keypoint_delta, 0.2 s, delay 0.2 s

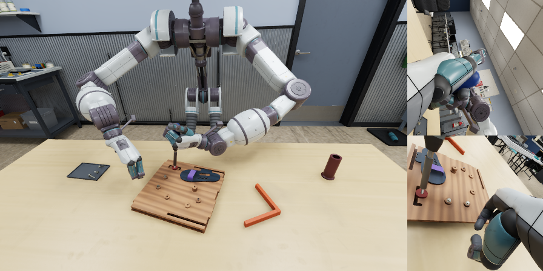R -283 499 532, 0 100 0, 65 0 -76, 2, tips 24 42 134, 27 75 135, 9 55 92. L -169 314 611, -80 -53 28, 33 0 94, 0, tips 86 -117 98, 31 -42 89, 7 -41 73. Base. Camera 550, -2 52 85, 100 3 0

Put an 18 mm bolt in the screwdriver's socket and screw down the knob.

R500500500497500504503499497t500500499i500500500m500500500 L497501501500502500500502500t498499500i500499494m500496497 B500500500
